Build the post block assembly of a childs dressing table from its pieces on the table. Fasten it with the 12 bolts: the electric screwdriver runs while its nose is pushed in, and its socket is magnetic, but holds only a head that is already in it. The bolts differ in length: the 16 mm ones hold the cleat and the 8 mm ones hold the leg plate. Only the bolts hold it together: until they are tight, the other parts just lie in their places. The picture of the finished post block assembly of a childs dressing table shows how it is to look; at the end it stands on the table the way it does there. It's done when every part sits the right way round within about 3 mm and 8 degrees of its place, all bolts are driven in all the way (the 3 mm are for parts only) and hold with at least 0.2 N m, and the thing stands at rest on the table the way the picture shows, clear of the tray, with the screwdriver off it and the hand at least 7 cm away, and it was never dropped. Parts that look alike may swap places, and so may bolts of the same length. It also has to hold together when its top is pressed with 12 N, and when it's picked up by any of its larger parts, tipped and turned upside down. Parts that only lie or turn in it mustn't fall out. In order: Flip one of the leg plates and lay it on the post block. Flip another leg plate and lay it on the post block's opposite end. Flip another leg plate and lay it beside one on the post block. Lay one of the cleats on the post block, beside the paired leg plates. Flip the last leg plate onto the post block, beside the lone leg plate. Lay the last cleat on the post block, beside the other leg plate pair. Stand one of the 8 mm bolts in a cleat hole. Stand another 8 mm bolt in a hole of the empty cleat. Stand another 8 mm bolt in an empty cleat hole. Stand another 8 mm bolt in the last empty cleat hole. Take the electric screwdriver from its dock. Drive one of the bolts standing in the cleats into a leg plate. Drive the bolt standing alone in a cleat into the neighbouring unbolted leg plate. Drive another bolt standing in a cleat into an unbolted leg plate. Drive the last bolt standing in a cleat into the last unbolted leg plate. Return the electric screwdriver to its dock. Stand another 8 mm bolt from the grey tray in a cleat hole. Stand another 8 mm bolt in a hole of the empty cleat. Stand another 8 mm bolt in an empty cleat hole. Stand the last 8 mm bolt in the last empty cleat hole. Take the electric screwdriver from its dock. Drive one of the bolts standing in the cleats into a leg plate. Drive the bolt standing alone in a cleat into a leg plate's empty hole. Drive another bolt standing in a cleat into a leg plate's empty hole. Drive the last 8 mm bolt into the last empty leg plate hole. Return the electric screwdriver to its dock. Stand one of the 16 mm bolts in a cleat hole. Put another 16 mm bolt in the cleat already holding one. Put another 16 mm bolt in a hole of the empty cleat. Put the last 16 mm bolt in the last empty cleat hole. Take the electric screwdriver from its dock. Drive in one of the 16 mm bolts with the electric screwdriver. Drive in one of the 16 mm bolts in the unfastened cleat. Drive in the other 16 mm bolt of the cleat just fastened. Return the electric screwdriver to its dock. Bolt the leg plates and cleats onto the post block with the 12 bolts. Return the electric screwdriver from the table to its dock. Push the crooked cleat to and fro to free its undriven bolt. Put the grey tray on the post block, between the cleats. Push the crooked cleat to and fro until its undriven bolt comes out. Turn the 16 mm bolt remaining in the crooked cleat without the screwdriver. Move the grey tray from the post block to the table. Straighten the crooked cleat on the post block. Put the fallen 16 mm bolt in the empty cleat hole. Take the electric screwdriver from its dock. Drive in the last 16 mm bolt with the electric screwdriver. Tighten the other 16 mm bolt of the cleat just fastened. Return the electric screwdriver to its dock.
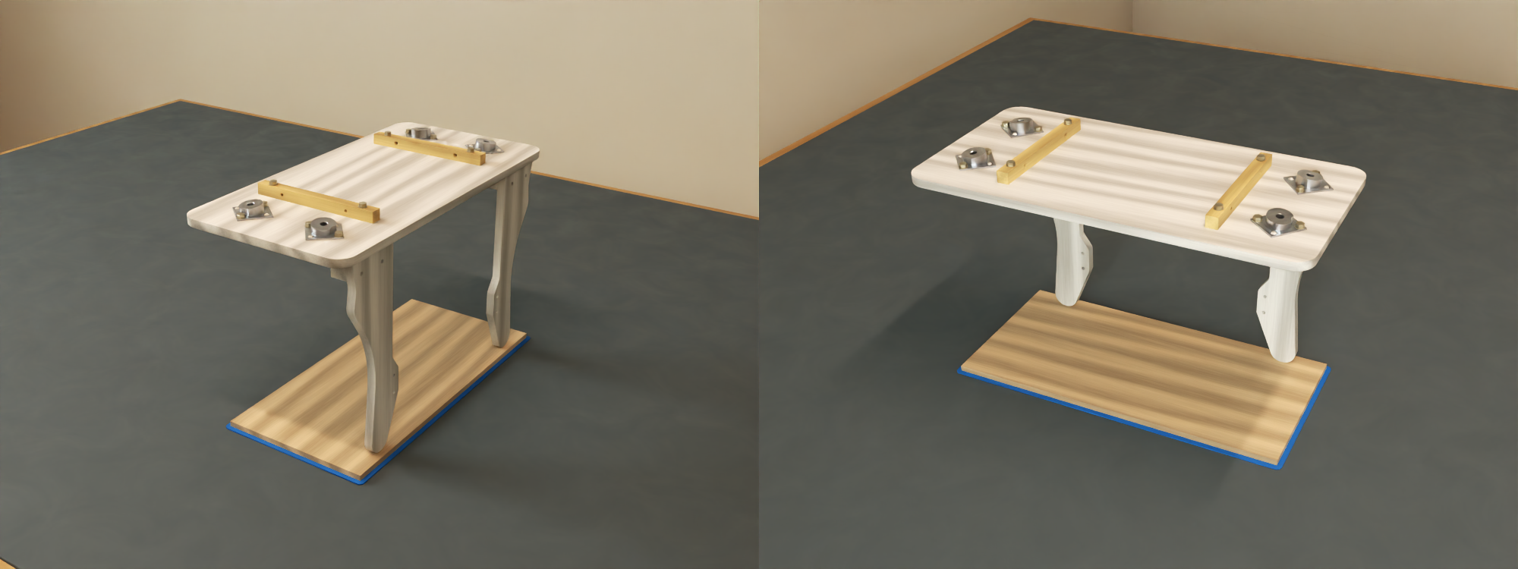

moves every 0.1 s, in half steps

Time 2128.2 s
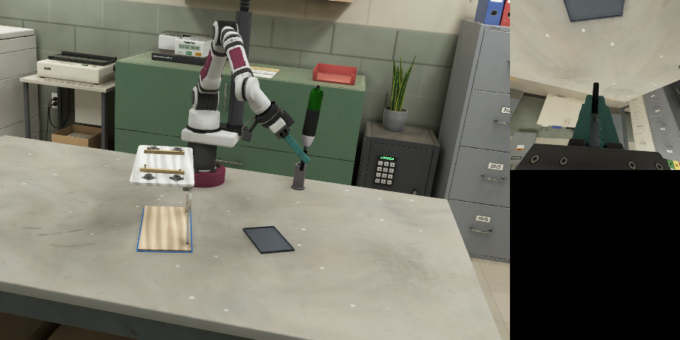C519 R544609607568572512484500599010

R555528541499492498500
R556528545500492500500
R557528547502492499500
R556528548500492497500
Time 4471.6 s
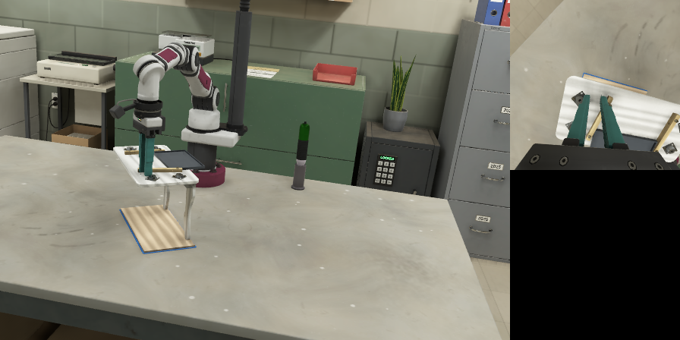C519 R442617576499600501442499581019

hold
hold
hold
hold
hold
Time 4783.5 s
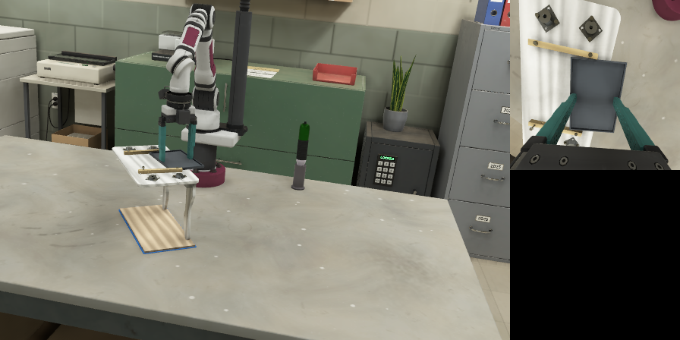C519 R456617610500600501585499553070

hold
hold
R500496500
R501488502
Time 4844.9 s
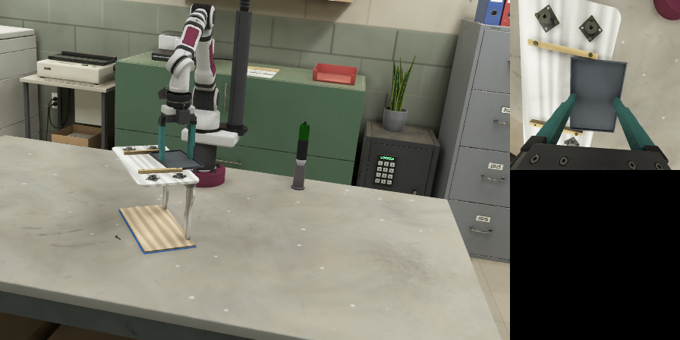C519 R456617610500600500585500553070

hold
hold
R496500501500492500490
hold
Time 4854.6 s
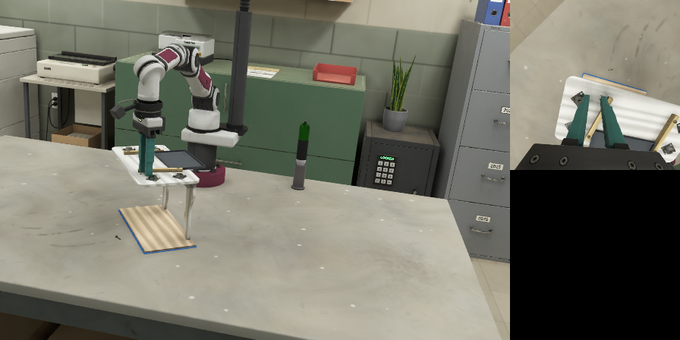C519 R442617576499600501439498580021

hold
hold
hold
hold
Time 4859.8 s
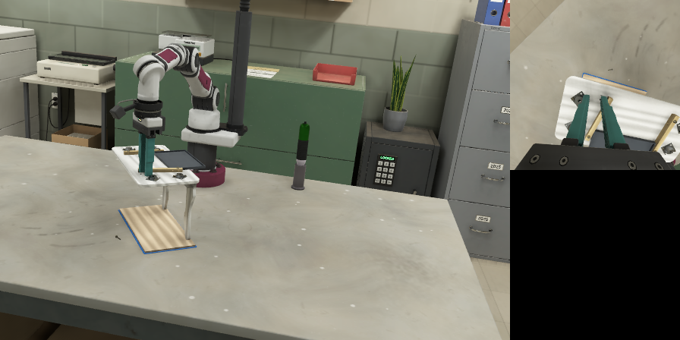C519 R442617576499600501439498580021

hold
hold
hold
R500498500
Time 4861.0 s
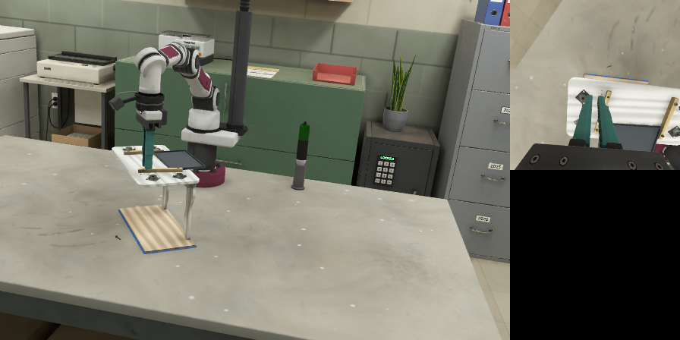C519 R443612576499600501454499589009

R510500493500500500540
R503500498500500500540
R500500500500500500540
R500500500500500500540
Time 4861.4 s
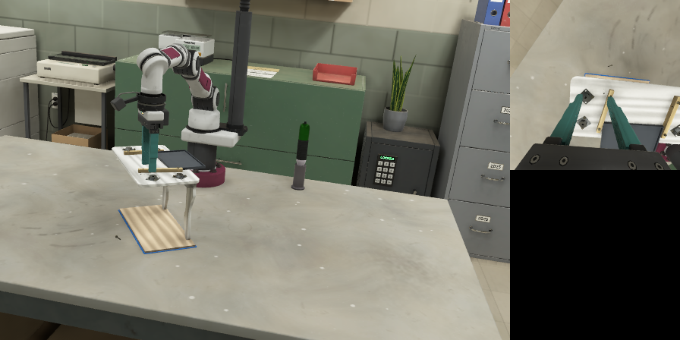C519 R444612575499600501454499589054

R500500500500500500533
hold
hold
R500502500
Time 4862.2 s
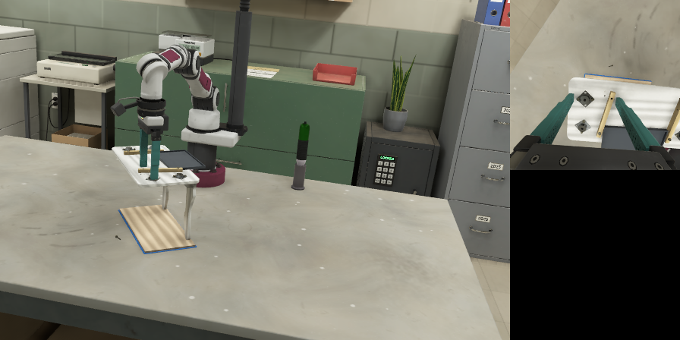C519 R444616575499600501454498589080

R500514500
R500508500
hold
hold
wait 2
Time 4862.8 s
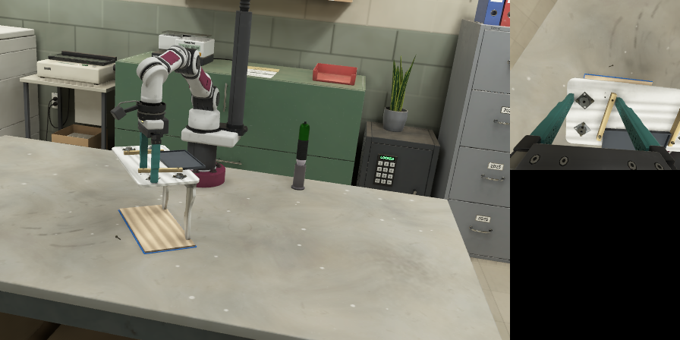C519 R444618575499600501454499589080

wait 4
R499500498500500500492
hold
R500500500
hold
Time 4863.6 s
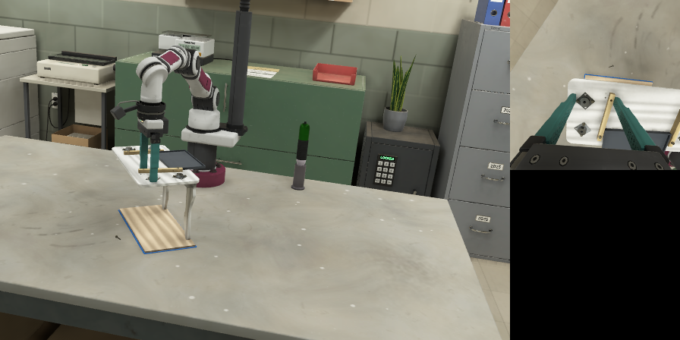C519 R444618575499600501454499589072

R500500500500500500483
R502502499
R500502500
R502502499
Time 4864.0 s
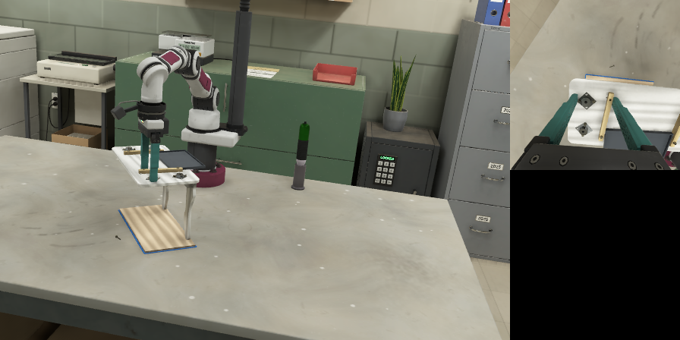C519 R444618574499600500455499589065

R502500499500498500500
hold
hold
hold
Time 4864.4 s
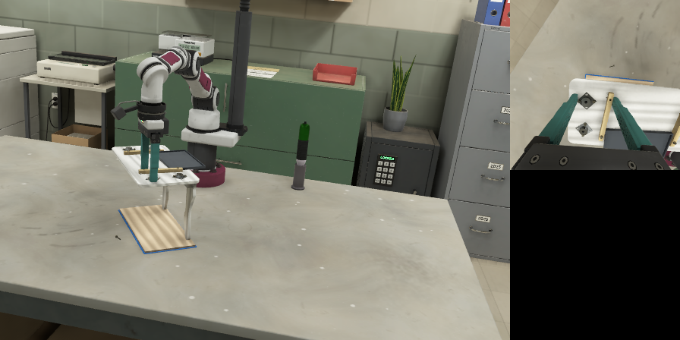C519 R444618574499600501455499589065

hold
hold
hold
hold
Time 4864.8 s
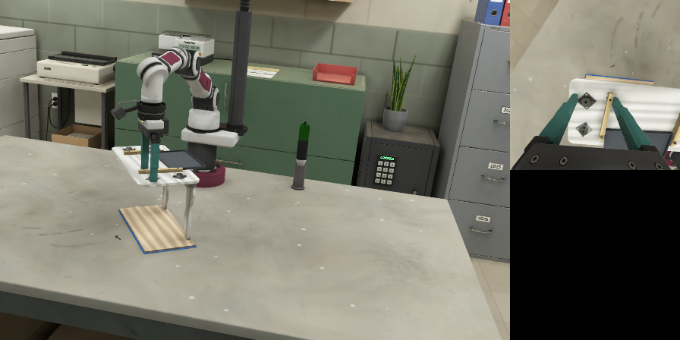C519 R444618574499600501455499589065

hold
hold
hold
hold
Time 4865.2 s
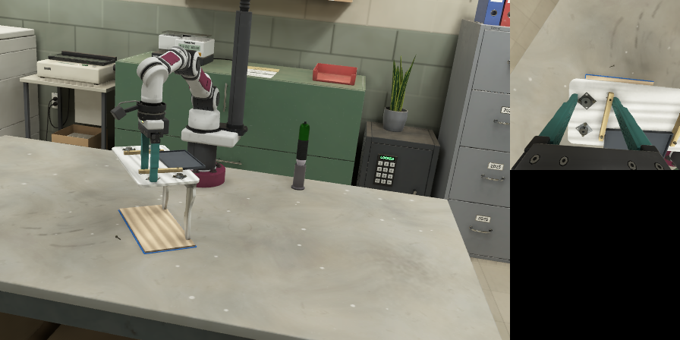C519 R444618574499600501455499589065

R502500499500498500514
R502500499500498500510
hold
R502500499
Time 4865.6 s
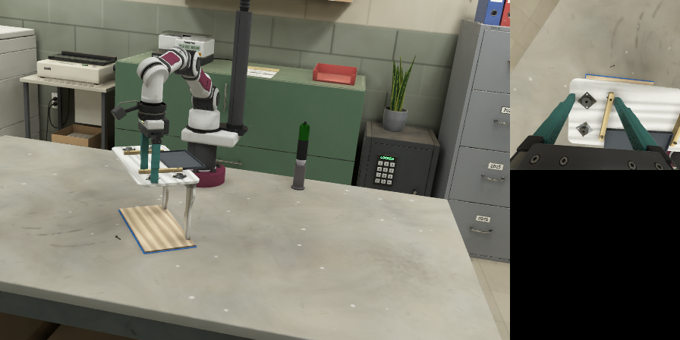C519 R444618574499600501454499589075

hold
R500494500
R500484500
R500478500
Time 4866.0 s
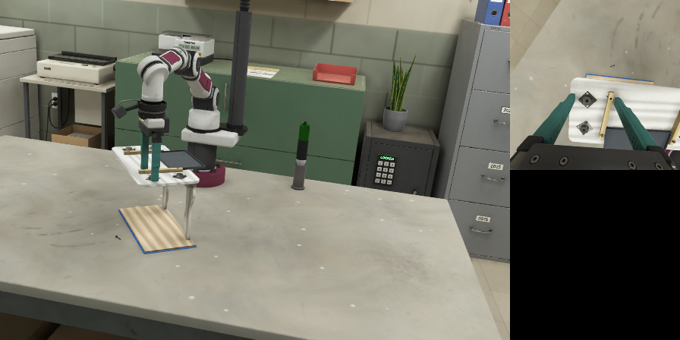C519 R444617574499600501454499589075

R500476500
R500482500500528500500
R498492501500572500484
R500498500500602500500
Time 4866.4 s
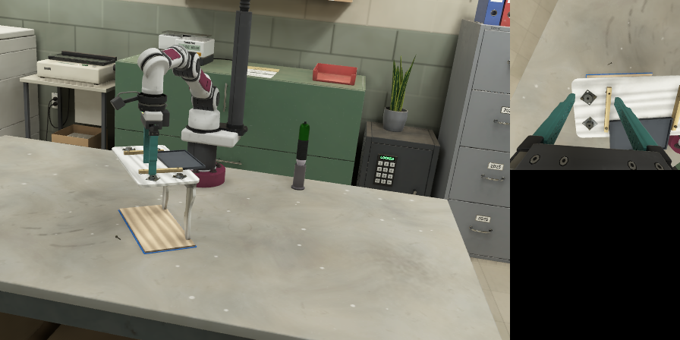C519 R444612574499600500476499597075

R501500502500610500500
R501502502500612500500
R500502500500612500500
R508500517502590499500
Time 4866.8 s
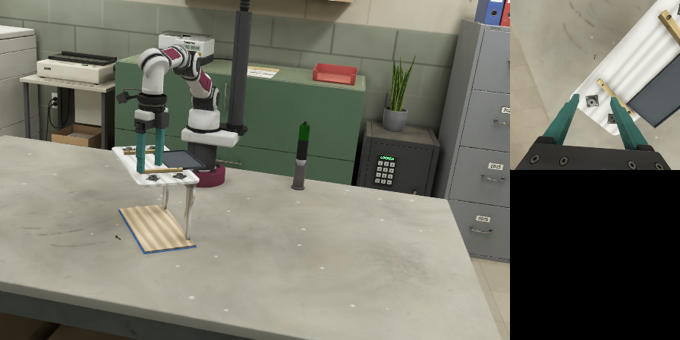C519 R444613574499600501554500584059

R519498548500554500500
R529498573500530500500
R533496585500522500500
R533496588502522499500
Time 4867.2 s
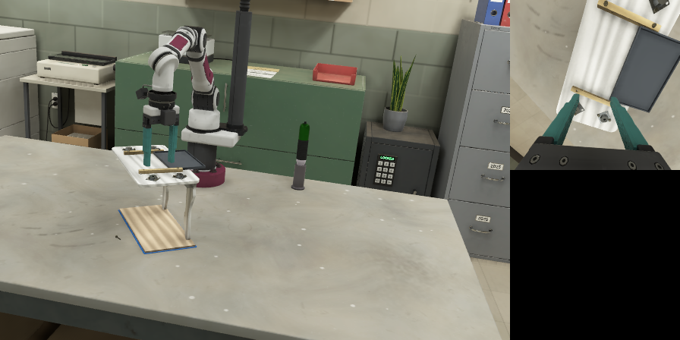C519 R448613585499600500575500566059

R533498588502522499500
R532498586502522499500
R533500585504522499500
R527500570504518499500
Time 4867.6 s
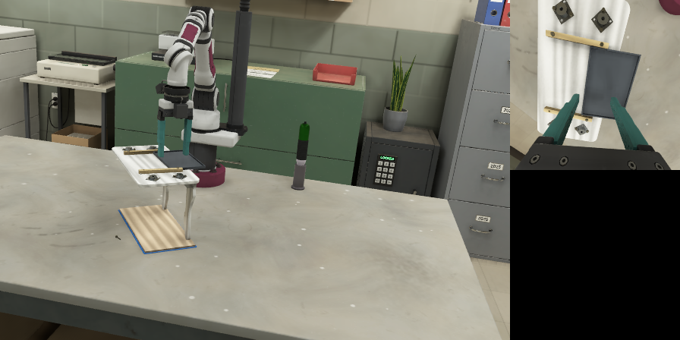C519 R456612605500600499586501551059

R516500538
R505504514
R500512503503500500500
R500518500
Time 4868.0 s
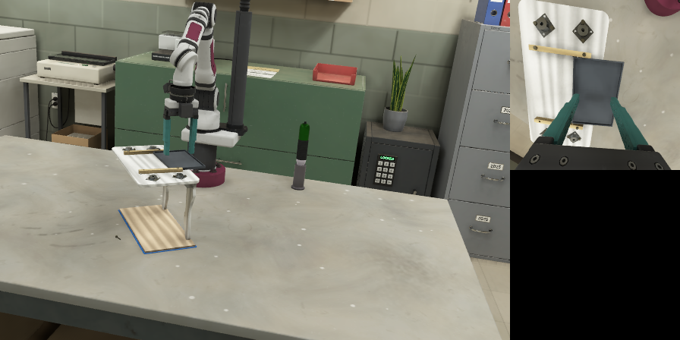C519 R458613610500600500588500548059

R499518498
R499514498
R498510501
R500508500
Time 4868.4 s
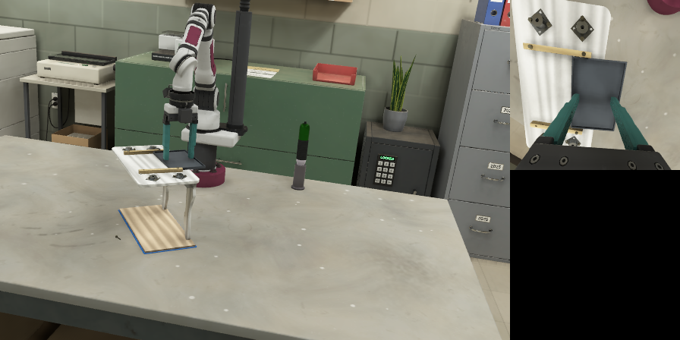C519 R457617610499600501588500547059

R500504500
hold
hold
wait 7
R501500502500500500520
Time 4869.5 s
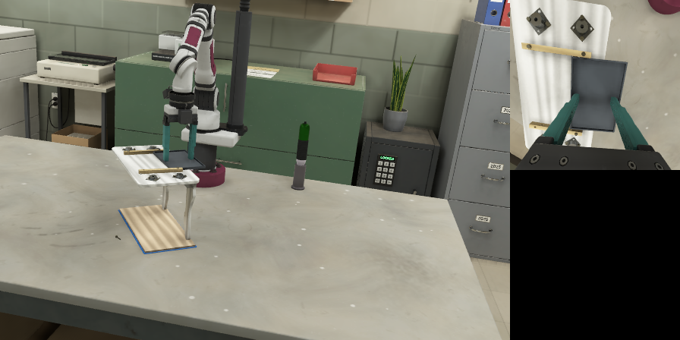C519 R457617610500600501588500547059

hold
hold
hold
hold
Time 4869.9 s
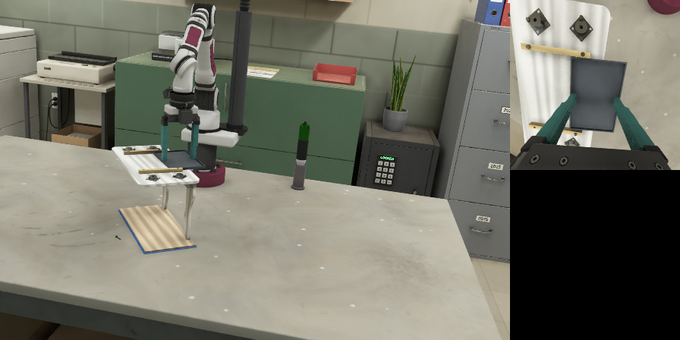C519 R458617610500600501588500547070

hold
hold
hold
hold
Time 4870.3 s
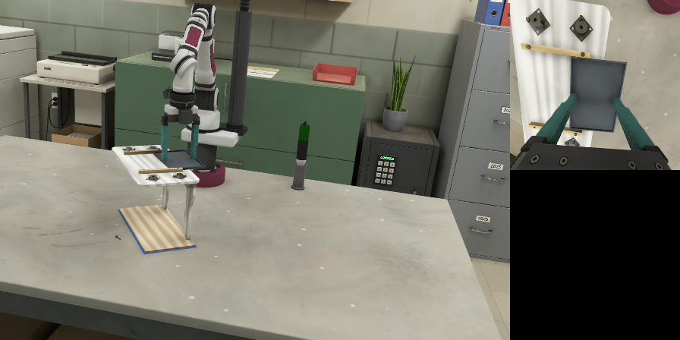C519 R458617610500600501588500547070

hold
hold
hold
hold
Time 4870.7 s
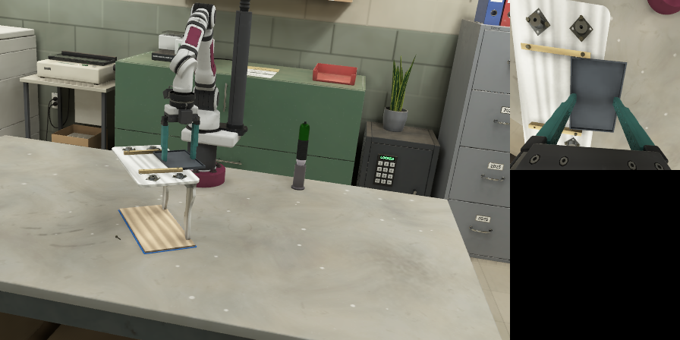C519 R458617610500600501588500547070

hold
hold
hold
hold
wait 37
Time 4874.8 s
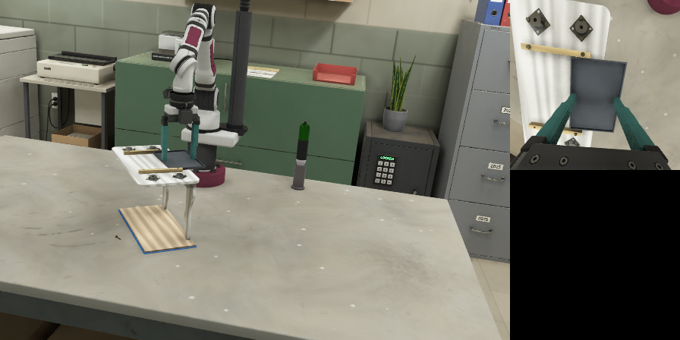C519 R458617610500600501588500547070

hold
hold
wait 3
R499500498
R495500496500496500500
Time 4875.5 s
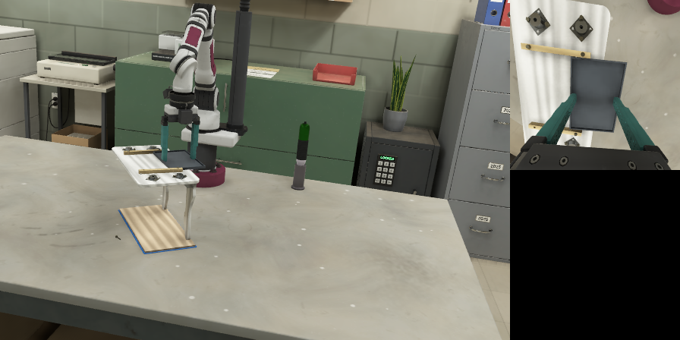C519 R457617610500600501588500548070

R492498496500490500500
R492498496500490500500
R493498498500490500500
R493498500500490500500
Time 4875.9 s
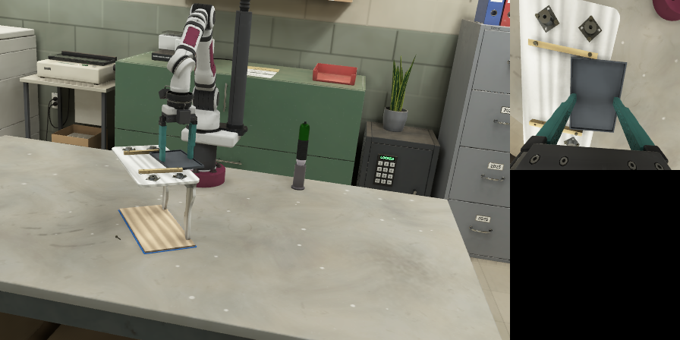C519 R456617610500600501585500553070

R494498502500492500500
hold
hold
R496500501500492500500
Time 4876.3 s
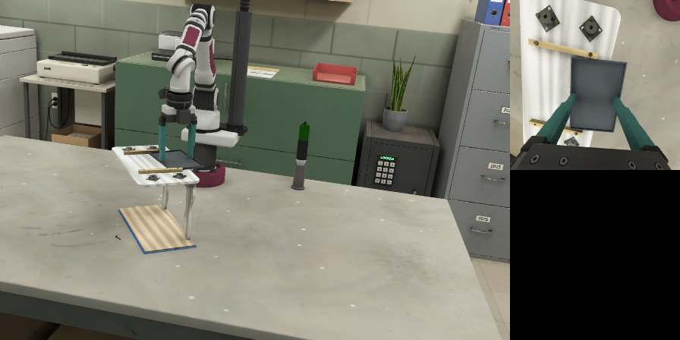C519 R456617610500600501585500553070

hold
hold
hold
hold
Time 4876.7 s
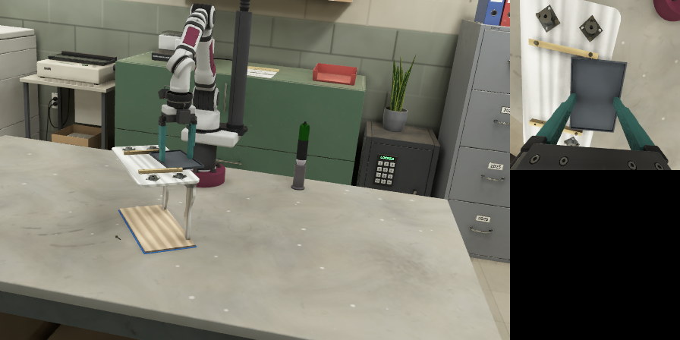C519 R456617610500600501584500554070

hold
hold
hold
hold
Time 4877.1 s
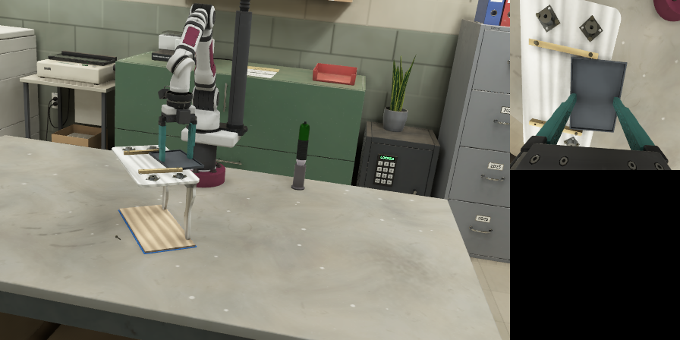C519 R456617610500600501584500554070

hold
R496500501500494500490
hold
hold
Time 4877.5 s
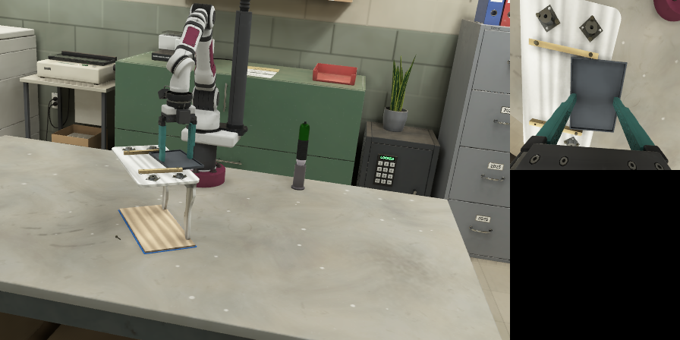C519 R456617610500600500584500555063

hold
R498500501500498500500
hold
R500496500
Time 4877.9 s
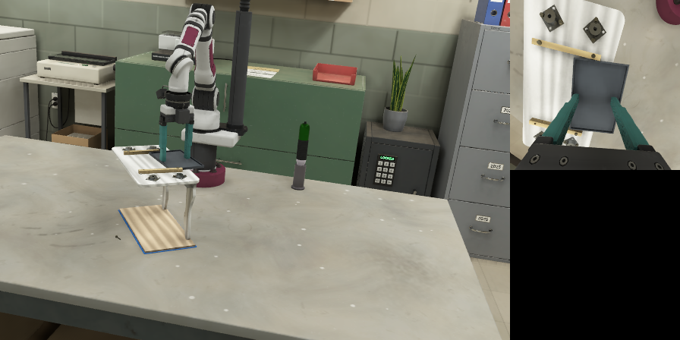C519 R455617610500600500583500556060

R500488500
R500482500
R501480502
R501482502500484500500
